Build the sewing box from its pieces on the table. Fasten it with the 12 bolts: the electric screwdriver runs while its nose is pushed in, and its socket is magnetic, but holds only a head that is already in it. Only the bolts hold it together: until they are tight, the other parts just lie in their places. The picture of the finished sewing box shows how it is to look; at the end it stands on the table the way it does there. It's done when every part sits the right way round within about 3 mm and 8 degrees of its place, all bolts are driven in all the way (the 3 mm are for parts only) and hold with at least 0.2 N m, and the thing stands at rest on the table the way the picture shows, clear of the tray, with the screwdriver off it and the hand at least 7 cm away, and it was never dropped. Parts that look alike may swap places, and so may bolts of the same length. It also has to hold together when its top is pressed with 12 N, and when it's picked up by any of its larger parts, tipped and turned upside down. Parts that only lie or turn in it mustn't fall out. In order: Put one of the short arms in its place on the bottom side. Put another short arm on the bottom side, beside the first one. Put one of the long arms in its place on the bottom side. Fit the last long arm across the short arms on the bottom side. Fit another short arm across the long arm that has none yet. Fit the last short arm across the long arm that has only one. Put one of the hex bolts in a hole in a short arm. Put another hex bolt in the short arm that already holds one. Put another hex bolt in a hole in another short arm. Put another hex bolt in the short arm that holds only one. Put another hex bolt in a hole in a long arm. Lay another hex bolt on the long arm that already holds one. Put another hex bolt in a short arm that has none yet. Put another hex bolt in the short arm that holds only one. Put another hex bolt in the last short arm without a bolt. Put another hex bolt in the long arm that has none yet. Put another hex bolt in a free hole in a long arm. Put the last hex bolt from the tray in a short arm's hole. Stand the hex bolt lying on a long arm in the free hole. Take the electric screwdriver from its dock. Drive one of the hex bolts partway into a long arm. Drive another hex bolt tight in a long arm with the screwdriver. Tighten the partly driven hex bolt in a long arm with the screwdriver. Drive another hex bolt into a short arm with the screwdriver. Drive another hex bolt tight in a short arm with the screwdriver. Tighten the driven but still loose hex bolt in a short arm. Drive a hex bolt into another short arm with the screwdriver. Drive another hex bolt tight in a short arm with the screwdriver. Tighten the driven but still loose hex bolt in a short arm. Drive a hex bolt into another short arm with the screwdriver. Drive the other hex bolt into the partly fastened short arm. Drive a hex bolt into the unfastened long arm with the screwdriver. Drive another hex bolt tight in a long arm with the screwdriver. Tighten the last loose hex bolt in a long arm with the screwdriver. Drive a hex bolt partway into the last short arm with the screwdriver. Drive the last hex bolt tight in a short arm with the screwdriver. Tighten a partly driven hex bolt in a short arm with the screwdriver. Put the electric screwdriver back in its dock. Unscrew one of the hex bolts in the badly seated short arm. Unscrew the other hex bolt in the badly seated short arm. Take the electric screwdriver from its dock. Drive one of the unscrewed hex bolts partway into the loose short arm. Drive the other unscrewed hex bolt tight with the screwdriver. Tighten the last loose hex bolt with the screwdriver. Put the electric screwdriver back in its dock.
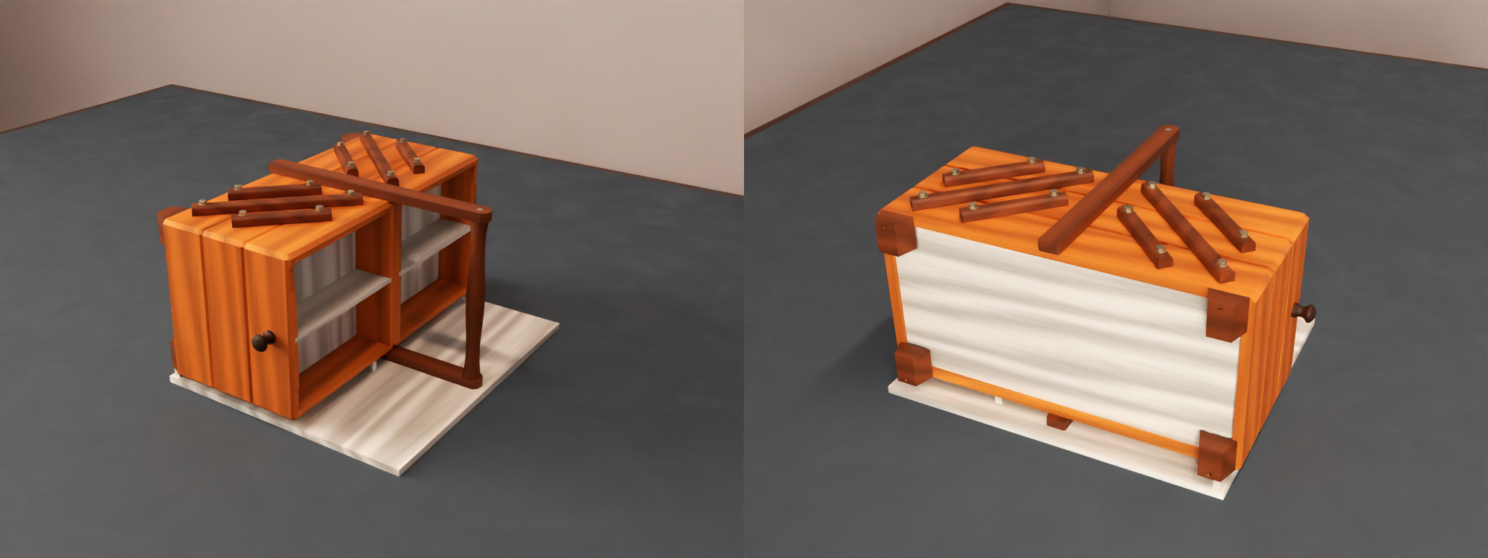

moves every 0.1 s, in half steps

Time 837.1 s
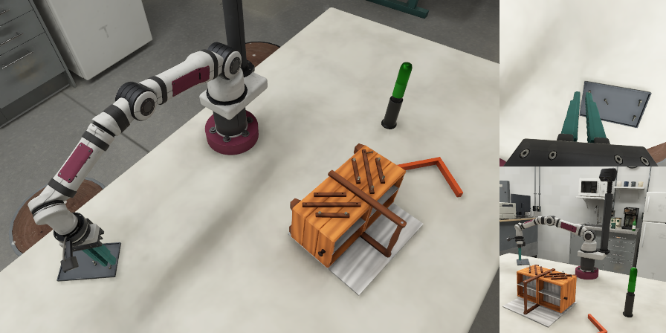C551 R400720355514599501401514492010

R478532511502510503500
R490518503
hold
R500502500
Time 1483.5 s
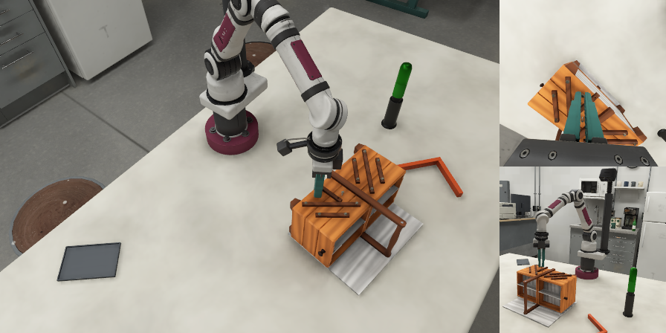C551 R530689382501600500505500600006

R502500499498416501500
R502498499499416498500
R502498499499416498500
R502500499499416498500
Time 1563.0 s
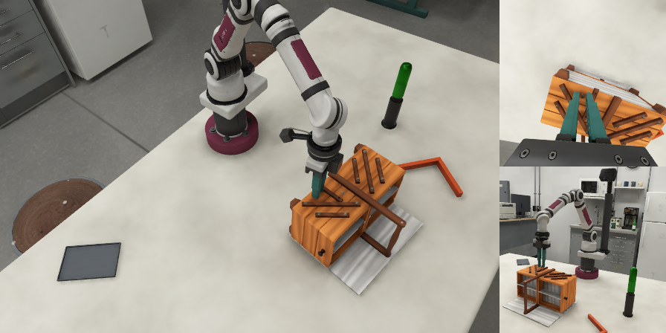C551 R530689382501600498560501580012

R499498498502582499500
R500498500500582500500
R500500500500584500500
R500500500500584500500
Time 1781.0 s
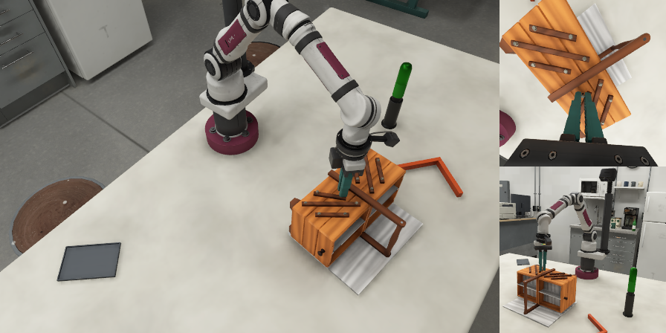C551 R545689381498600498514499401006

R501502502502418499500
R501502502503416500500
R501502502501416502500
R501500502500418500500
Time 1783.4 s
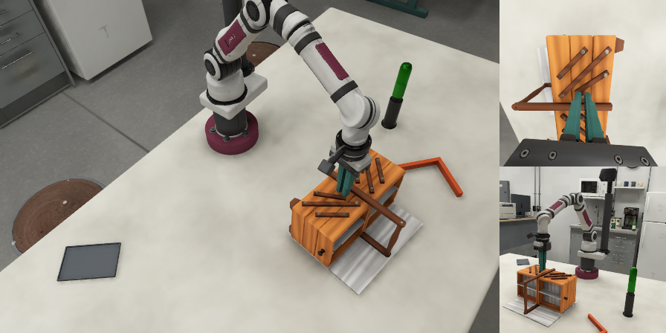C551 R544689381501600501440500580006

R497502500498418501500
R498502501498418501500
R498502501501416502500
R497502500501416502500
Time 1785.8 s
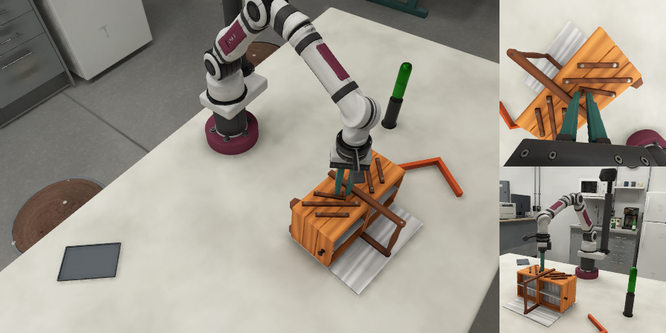C551 R544689381500600501403500522012

R502500499500582500500
R500498500500584500500
R498498501500584500500
R500500500500582500500
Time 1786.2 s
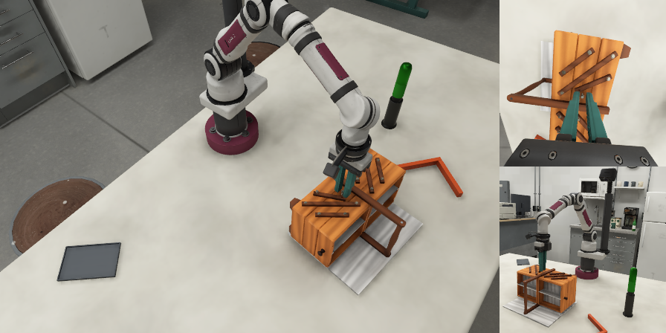C551 R544689381501600501434500575012

R500500500500582500500
R500500500500584500500
R500498500501584502500
R500498500501582502500
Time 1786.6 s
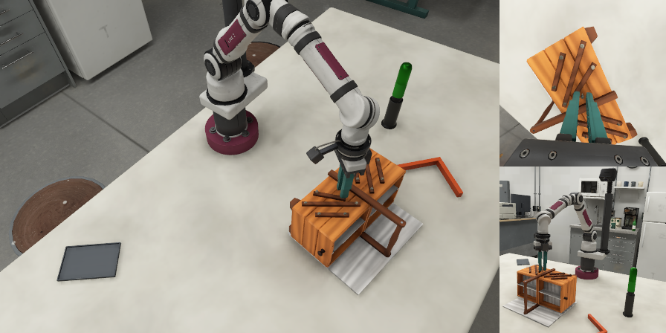C551 R544689382501600500490500599012

R500500500500582500500
R500502500500582500500
R500502500500584500500
R500500500500584500500
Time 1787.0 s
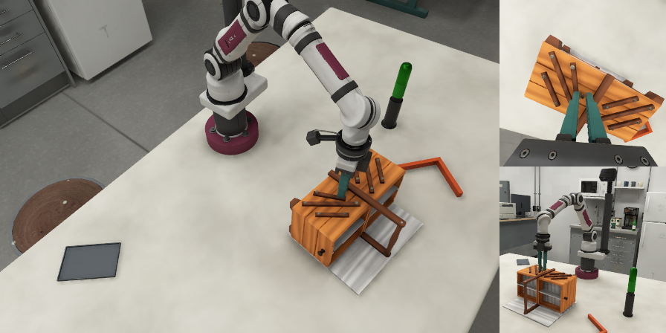C551 R544689382501600499549500587012

R500498500500582500500
R500498500500582500500
R500500500500584500500
R500502500500584500500
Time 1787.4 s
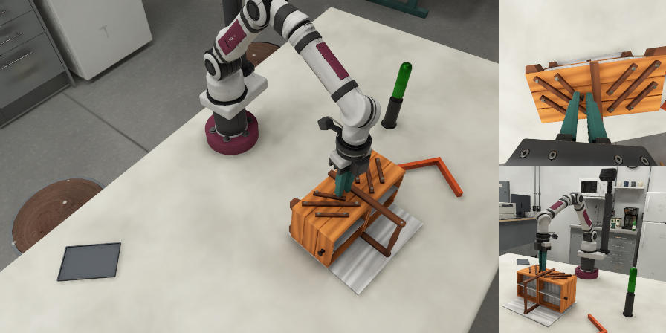C551 R544689382500600498587500549012

R498502501500582500500
R498500501500584500500
R500500500500584500500
R502500499500582500500
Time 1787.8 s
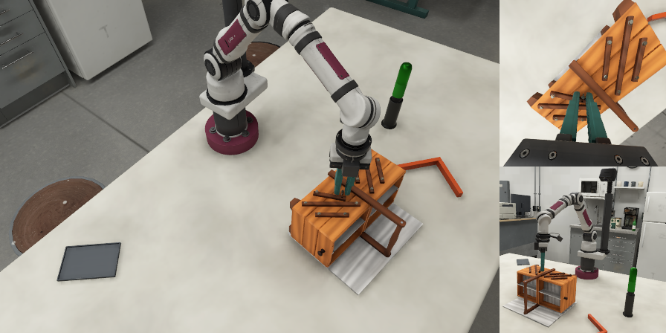C551 R545689382499600498598500481012

R500500500500582500500
R500498500499582498500
R501498502499584498500
R501500502500584500500
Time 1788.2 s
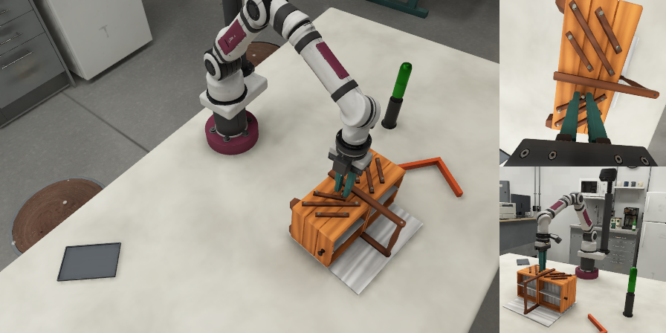C551 R545689382499600498569499428012

R500502500500582500500
R499500498500582500500
R499500498500584500500
R502500499500584500500
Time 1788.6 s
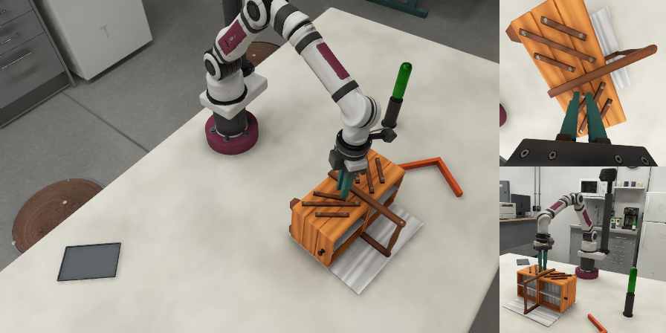C551 R545689381498600499514500401012

R502500499500582500500
R500500500500582500500
R500500500500582500500
R500500500500584500500
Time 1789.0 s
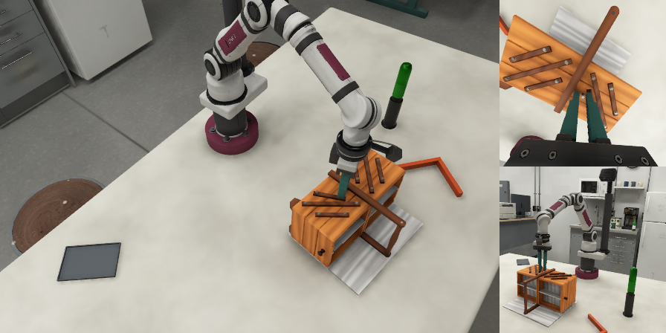C551 R545689381498600500454500411012

R500498500500582500500
R500498500500558500500
R500500500498526501500
hold
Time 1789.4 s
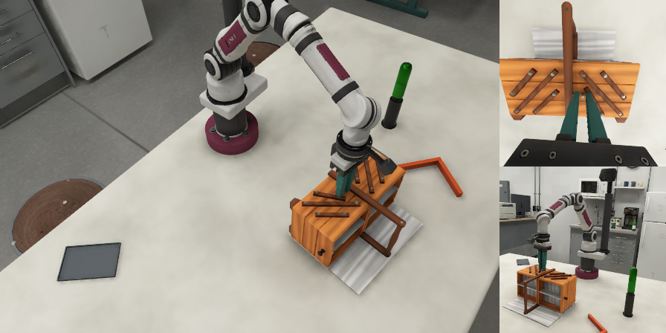C551 R545689381499600501422499438012

hold
hold
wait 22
R502500499
hold
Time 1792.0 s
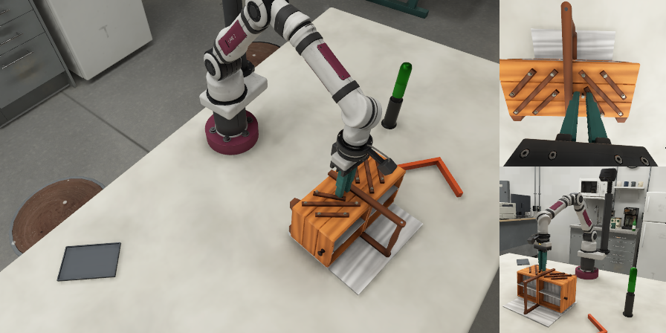C551 R545689381498600500422499438012

hold
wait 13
R498498501
hold
R498500501
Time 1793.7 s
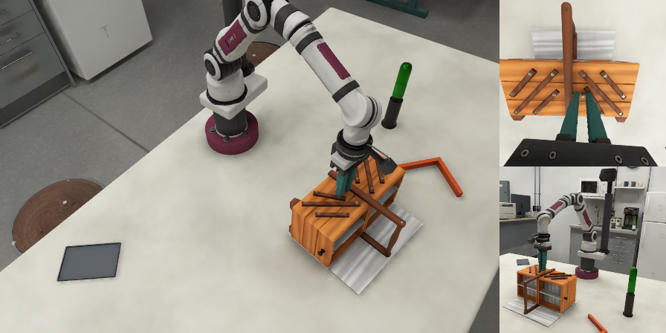C551 R545688381498600500422499438012

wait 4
R500500500500500500494
hold
hold
R500500500500500500497
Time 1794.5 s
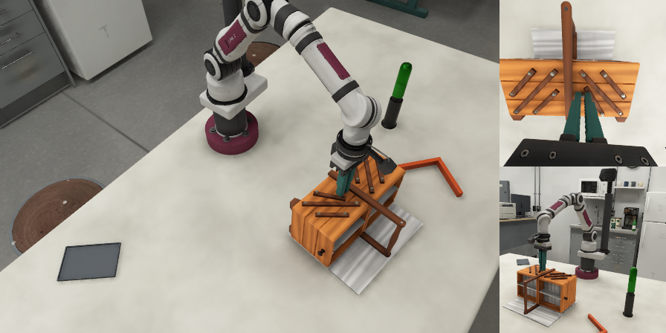C551 R544689381498600500422499438006

hold
hold
R500500500500500500504
hold
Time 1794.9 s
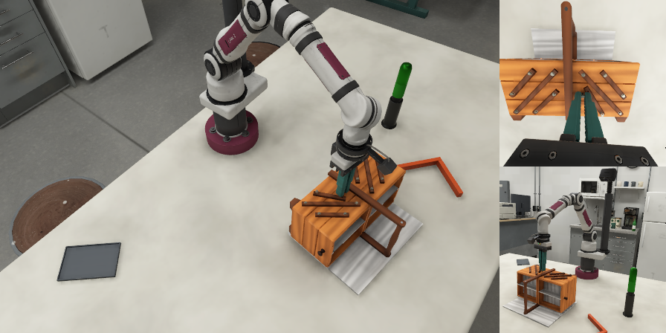C551 R544689381498600500422499438006

hold
hold
hold
hold
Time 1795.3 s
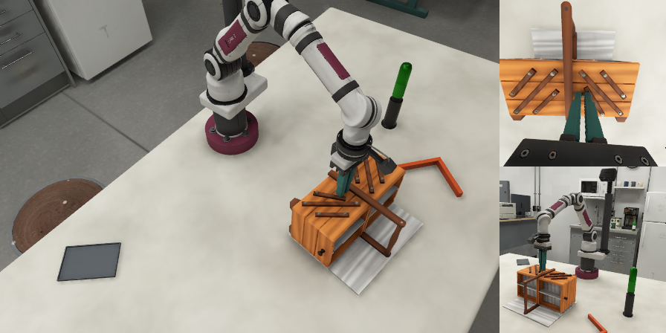C551 R544689381498600500422499438006

hold
hold
hold
hold
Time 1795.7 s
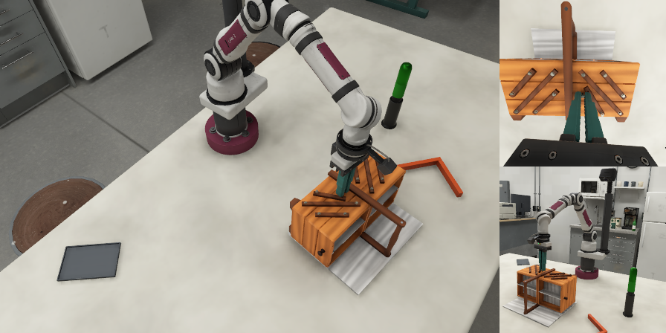C551 R544689381498600500422499438006

hold
R500500500500492500500
R500500500500462500500
R500500500502432499500
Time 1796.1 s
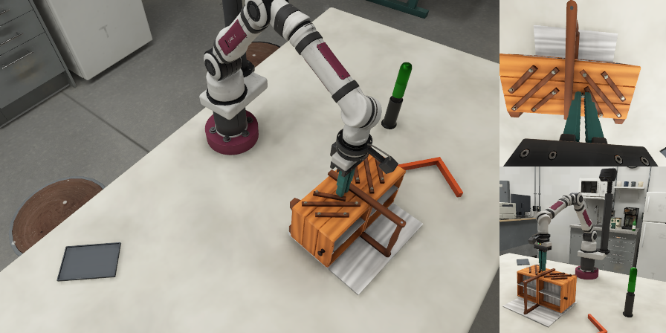C551 R545689381498600500430499429006

R500500500502420499500
R500500500500418500500
R500500500500418500500
R500500500500416500500
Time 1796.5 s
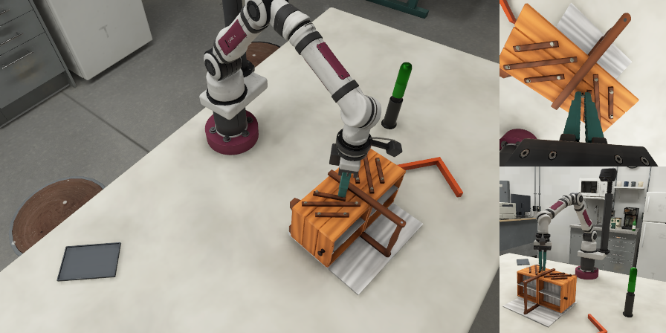C551 R545689381498600499483499401006

R500500500502416499500
R500500500502416499500
R501500502500418500500
R501500502500418500500
